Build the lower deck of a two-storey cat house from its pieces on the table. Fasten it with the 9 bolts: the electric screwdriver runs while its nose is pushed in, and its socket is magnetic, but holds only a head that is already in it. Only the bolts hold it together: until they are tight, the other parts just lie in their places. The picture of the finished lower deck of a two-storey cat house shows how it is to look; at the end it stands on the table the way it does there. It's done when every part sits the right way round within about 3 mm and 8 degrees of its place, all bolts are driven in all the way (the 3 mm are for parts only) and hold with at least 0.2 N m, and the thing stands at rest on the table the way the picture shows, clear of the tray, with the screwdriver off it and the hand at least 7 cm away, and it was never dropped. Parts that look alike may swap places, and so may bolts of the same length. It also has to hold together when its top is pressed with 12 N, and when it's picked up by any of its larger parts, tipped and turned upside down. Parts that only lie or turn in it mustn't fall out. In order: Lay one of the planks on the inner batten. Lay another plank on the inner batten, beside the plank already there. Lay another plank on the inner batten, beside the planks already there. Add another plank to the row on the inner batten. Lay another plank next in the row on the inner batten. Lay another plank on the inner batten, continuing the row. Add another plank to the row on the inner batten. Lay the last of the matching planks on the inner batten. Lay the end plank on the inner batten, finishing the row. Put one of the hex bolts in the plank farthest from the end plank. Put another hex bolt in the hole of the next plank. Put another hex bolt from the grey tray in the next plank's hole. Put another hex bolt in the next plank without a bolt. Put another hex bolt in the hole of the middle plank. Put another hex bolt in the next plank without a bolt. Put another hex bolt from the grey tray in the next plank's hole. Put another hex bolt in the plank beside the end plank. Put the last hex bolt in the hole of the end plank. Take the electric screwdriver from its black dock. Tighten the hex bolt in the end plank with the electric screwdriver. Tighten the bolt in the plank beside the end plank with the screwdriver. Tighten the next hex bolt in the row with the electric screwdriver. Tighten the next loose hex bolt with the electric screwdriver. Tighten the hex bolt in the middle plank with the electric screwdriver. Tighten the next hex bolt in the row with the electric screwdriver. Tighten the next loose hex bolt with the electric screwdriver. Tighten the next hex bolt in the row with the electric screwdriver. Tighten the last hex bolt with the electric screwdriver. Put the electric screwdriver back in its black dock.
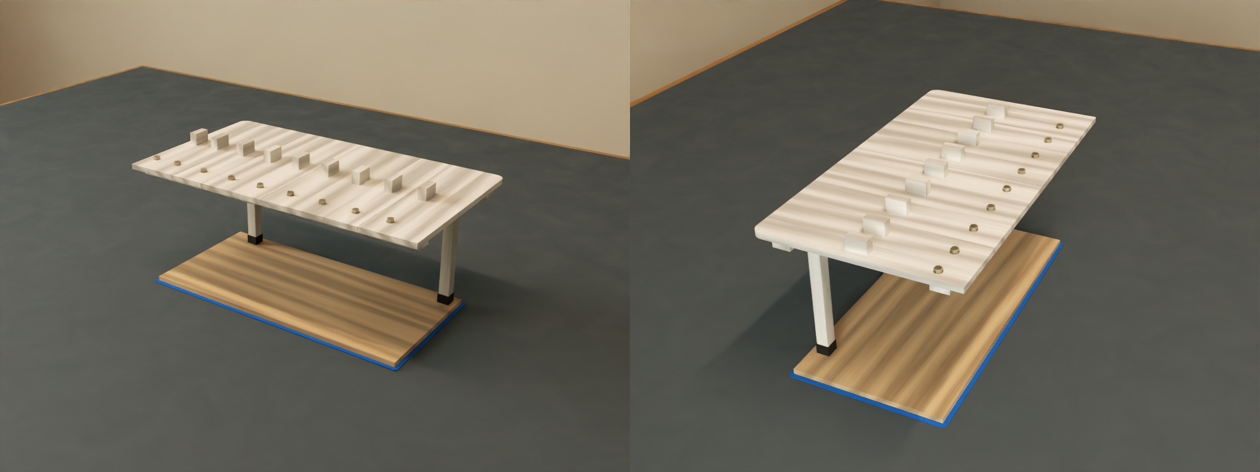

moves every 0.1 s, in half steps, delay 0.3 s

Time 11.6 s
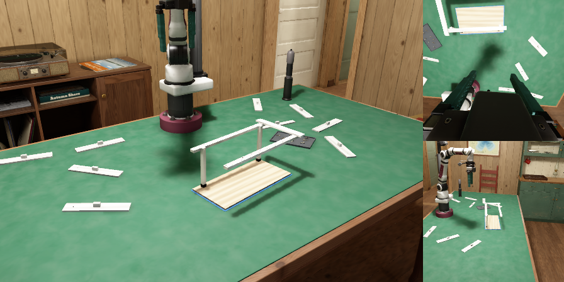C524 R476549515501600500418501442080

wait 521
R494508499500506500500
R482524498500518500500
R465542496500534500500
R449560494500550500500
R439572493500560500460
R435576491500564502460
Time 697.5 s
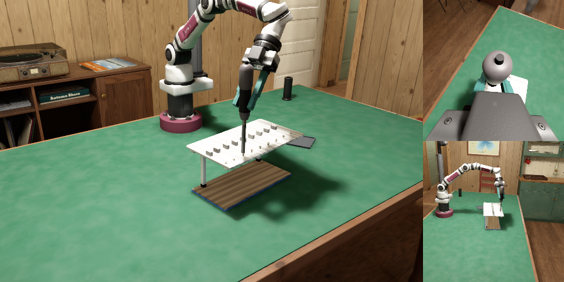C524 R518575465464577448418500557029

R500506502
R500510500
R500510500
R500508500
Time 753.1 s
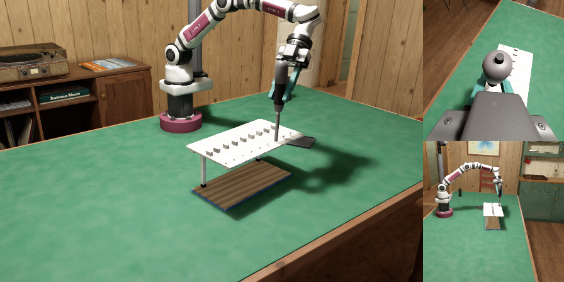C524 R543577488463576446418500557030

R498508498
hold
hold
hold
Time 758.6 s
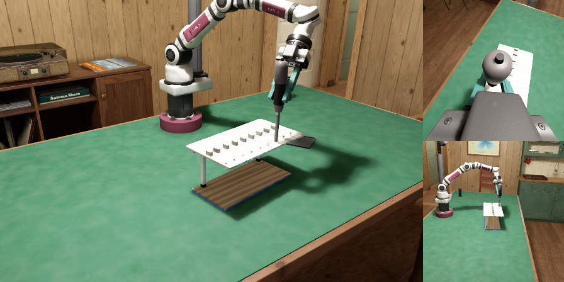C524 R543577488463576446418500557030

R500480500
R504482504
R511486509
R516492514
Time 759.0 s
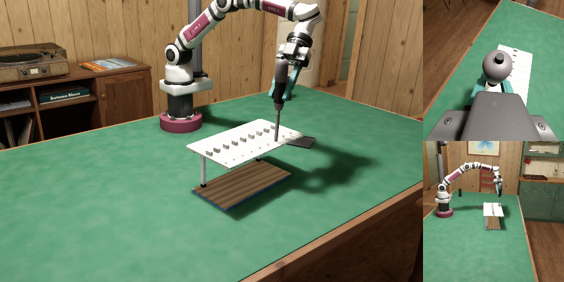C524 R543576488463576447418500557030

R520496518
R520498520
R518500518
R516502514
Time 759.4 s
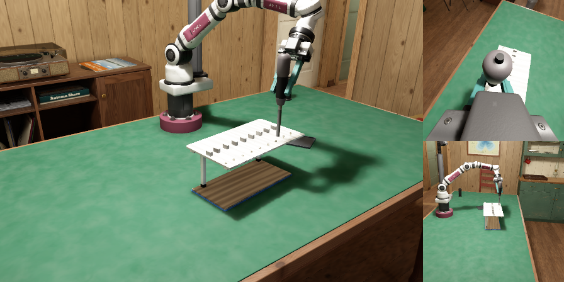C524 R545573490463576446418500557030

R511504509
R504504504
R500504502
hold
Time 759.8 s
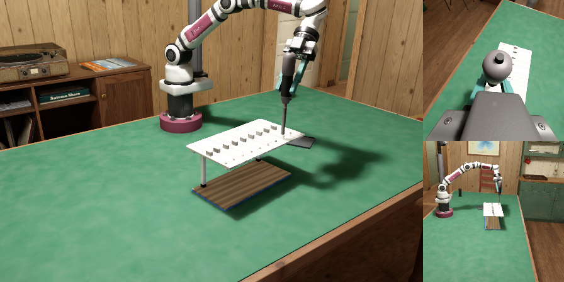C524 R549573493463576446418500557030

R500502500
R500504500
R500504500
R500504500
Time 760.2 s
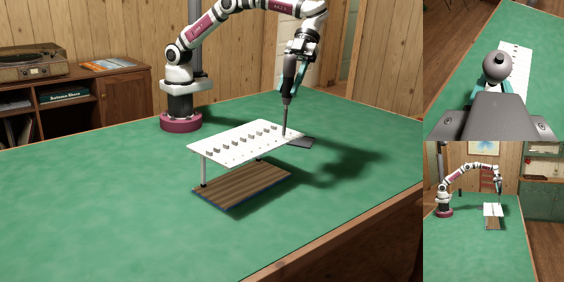C524 R549574494463576446418500557030

R500506500
R500510500
R500510500
hold
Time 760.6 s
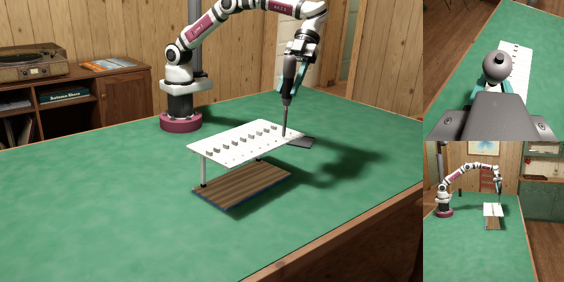C524 R549575494463576446418500557030

R500508500500500500500
hold
hold
hold
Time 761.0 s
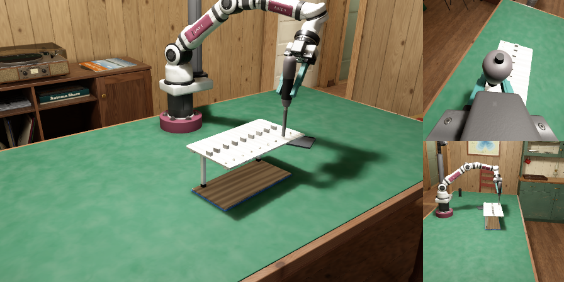C524 R549576494463576446418500557030

R500506498
hold
hold
R498506498
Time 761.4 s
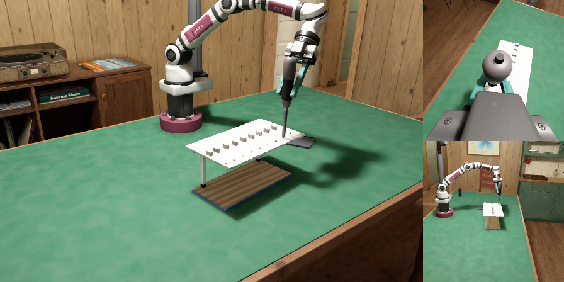C524 R549576494463576446418500557030

hold
R498506498
hold
R500506498
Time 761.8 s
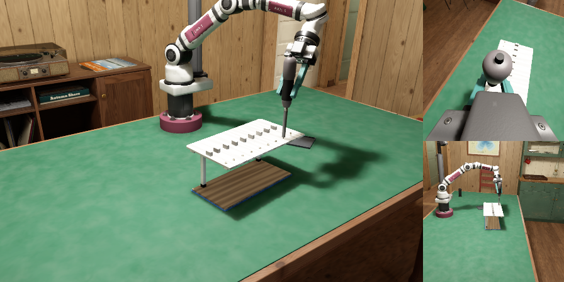C524 R549576494463576446418500557030

hold
hold
R498506500
R498508500
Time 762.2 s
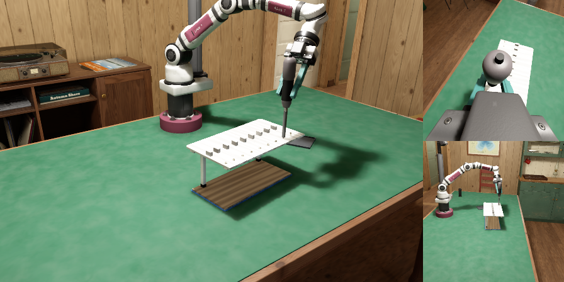C524 R549576494463576446418500557030

hold
hold
R500506498
hold
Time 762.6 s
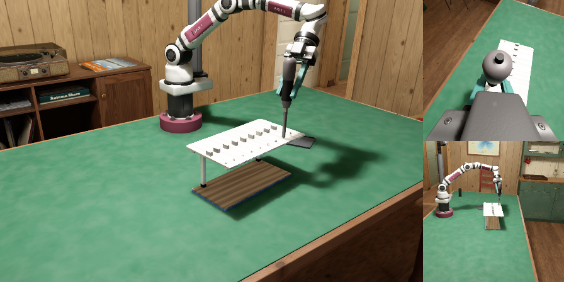C524 R549577494463576446418501557030

R500508498
hold
hold
R498506498
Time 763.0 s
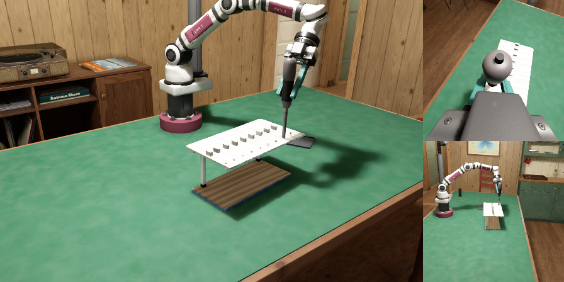C524 R549577494463576446418500557030

R498508498
hold
hold
hold
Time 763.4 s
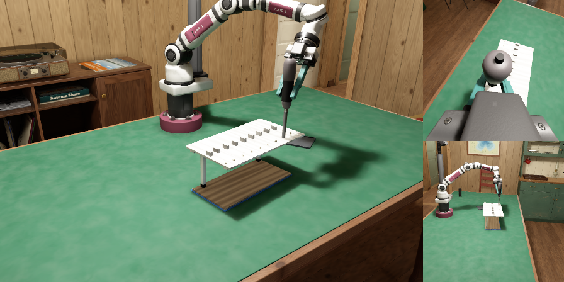C524 R549577494463576446418500557030

hold
hold
R500508498
hold
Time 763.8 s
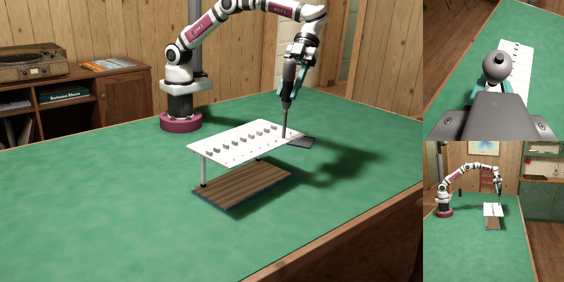C524 R549577494463576446418500557030

hold
hold
hold
hold
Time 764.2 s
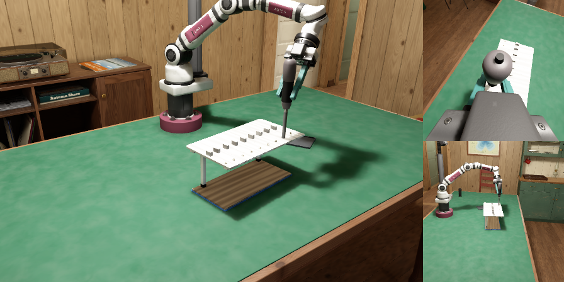C524 R549577494463576446418500557030

hold
hold
R498506500
hold
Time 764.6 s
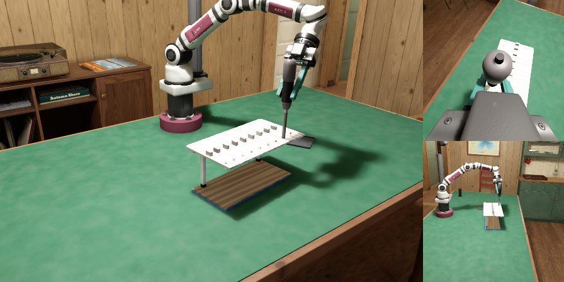C524 R549577494463576446418500557030

hold
hold
hold
hold
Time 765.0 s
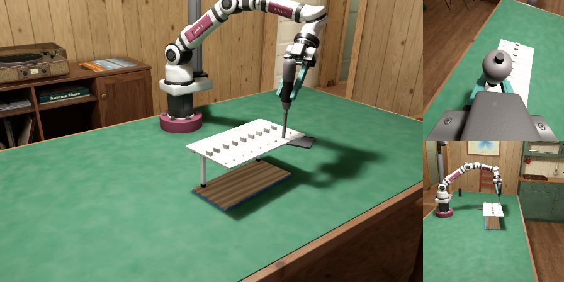C524 R549577494463575446418500557030

hold
hold
hold
hold
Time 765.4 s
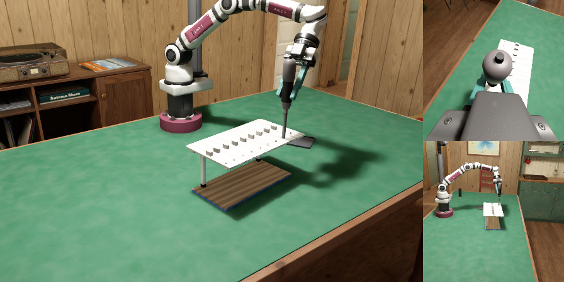C524 R549577494463575446418500557030

hold
hold
hold
hold
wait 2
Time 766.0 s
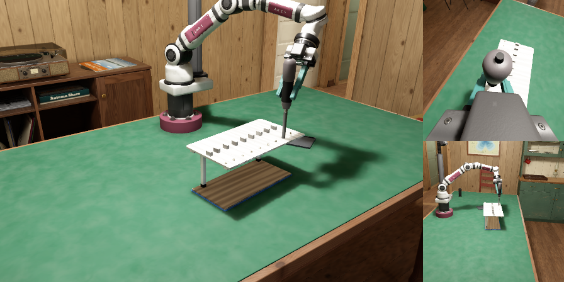C524 R549577494463575446418500557030

hold
hold
hold
hold
hold
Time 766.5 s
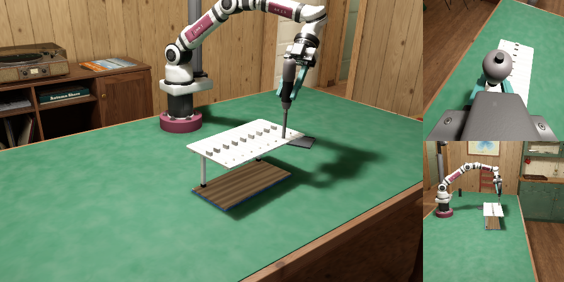C524 R549577494463575446418500557030

hold
hold
hold
hold
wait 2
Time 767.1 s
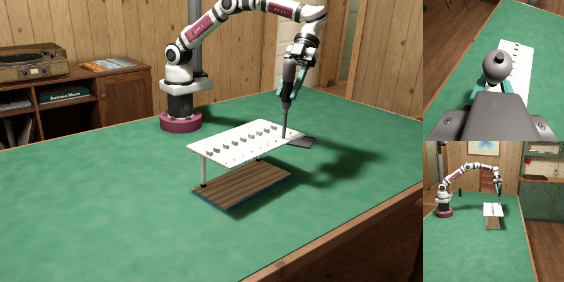C524 R549577494463575446418500557030

hold
hold
hold
hold
hold
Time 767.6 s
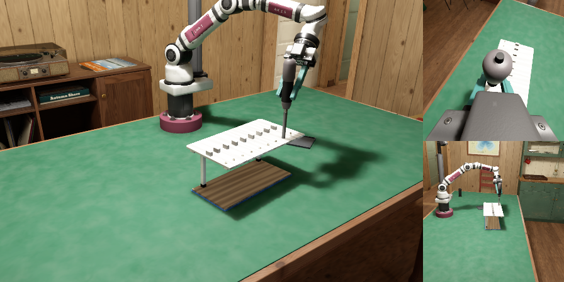C524 R549577494463575446418500557030

hold
hold
hold
R500504500
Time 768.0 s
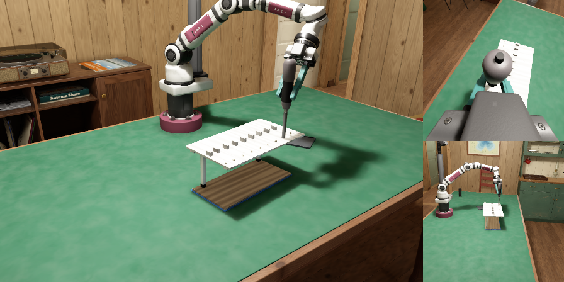C524 R549577494463575446418500557030

R500498500
R500488500
R500476500
R504462504
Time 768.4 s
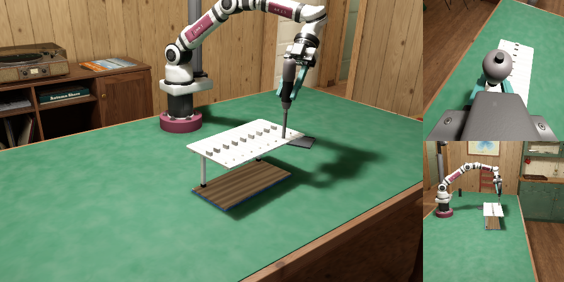C524 R549577494463575446418500557030

R518458518
R531468529
R529492527
R520516518500500500500
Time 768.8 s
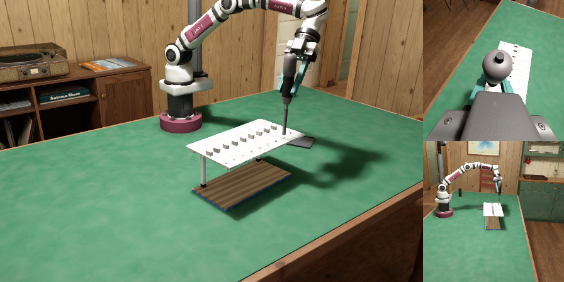C524 R550573494463576446418500557030

R511526509
R504524504
hold
hold
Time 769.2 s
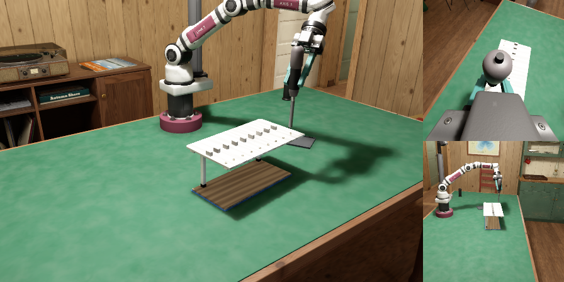C524 R555571499463576446418500557030

hold
hold
hold
hold
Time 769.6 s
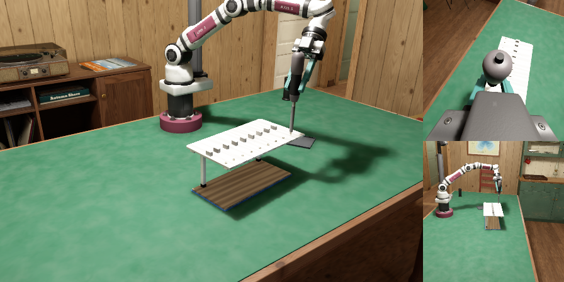C524 R555574499463576446418500557030

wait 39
R500500500
R500502500
hold
R500502500
R500502500
R500504500
R500506500
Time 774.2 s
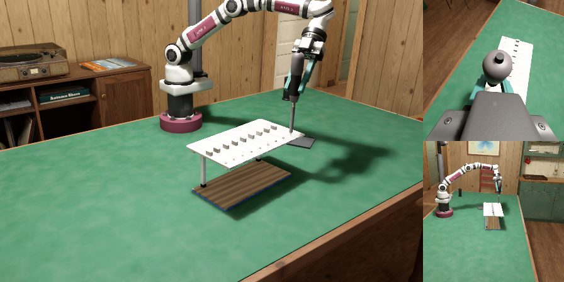C524 R555574499463576446418500557030

R500508500
R500510500
R500510500502500500500
hold
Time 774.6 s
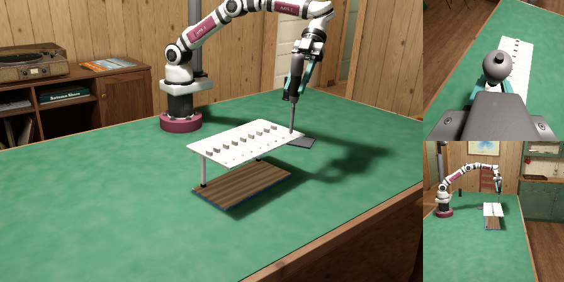C524 R555575499463576446418500557030

hold
hold
R500508500
hold
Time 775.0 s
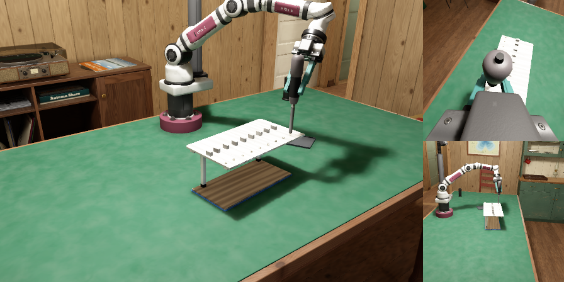C524 R555576499463576447418500557030

hold
R500508498
hold
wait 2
R502510498
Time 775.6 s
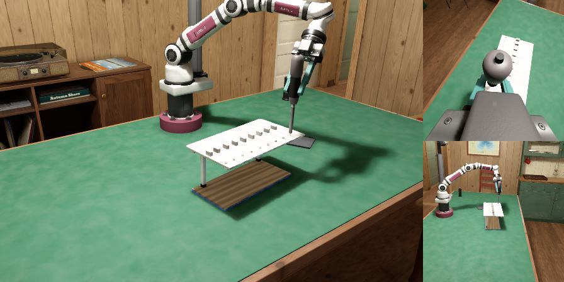C524 R555576499463576447418500557030

hold
R500510500
R500512500
hold
hold
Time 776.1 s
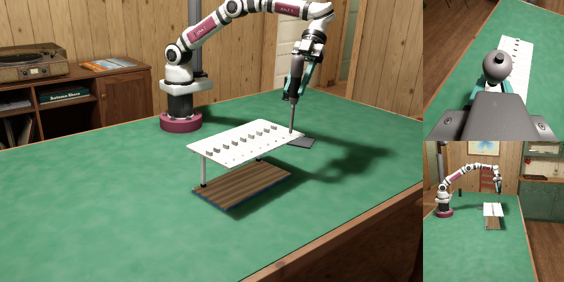C524 R555576499463576447418499557030

hold
hold
R500514498
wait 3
R500516500
hold
hold
R500516498
hold
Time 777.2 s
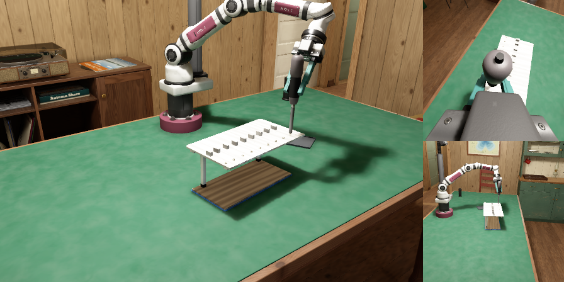C524 R555576499463576446418500557030

hold
R500518498
hold
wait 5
R500518498
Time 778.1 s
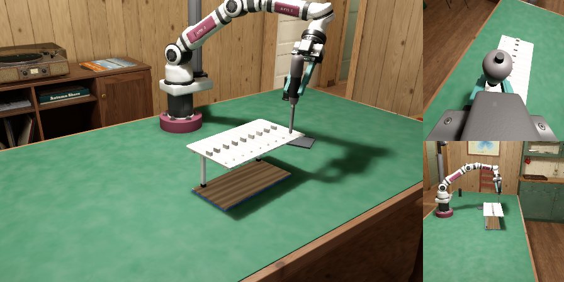C524 R555576499463576446418500557030

hold
hold
hold
hold
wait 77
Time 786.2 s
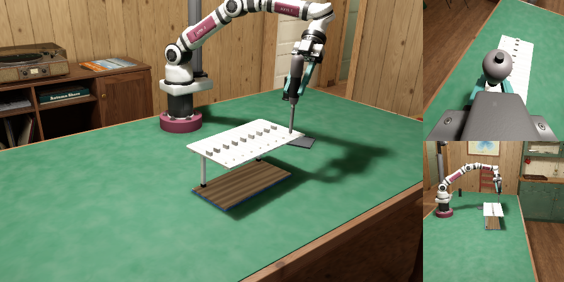C524 R555576499463576446418500557030

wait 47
R500514498
R500508498
R500502498
R500496498
R500492500
R500490500
R500490500
hold
hold
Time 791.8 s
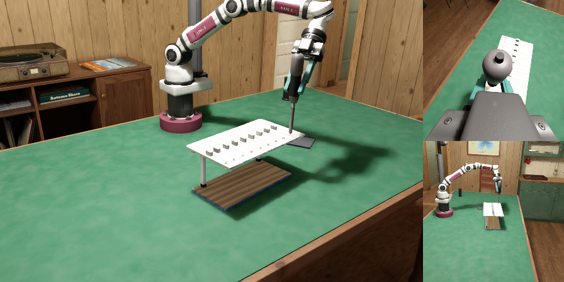C524 R555575499463576447418500557030

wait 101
R500500500
R500502500
hold
R500502500
R500502500
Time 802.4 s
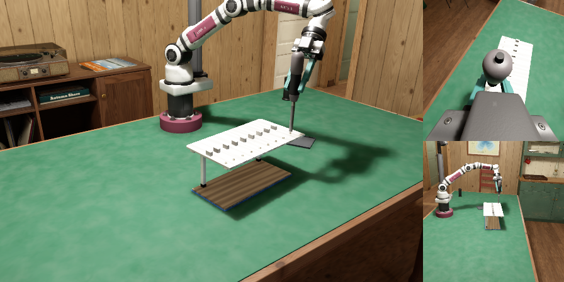C524 R555574499463576447418500557030

R498504500
R500504502
R500504502
R500506500
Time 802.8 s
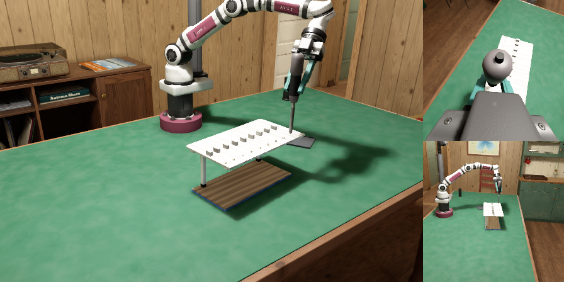C524 R555575499463576447418500557030

R500506500
hold
R502504500
R502502500
